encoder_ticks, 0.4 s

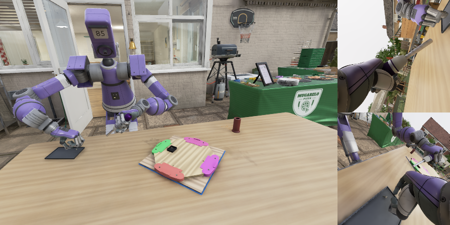R joints 86 57 -68 98 107 -62 -70, 462 -170 21, 5 6 -100, -12 99 5, 2, tips 18 35 106, 18 59 108, 6 43 74, -10 40 66. L joints 49 41 -36 122 0 -29 3, 571 94 137, 85 -2 -53, -33 76 -56, 0, tips 35 -64 102, 20 -37 68, 5 -36 68, -10 -33 62. Torso joints 355. Base. Camera 1214 188 464, -92 17 -36, 19 98 -3
3023,2699,1270,3167,3260,1338,1247,2,18,35,106,18,59,108,6,43,74,-10,40,66,2606,2515,1642,3438,2047,1720,2085,0,35,-64,102,20,-37,68,5,-36,68,-10,-33,62,355,0,0,2048

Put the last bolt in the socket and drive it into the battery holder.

3019,2692,1269,3159,3261,1334,1235,1,18,35,106,18,59,108,6,44,74,-10,40,66,2608,2517,1641,3440,2052,1716,2087,0,34,-65,101,21,-44,57,6,-46,60,-10,-43,54,355,0,0,2048
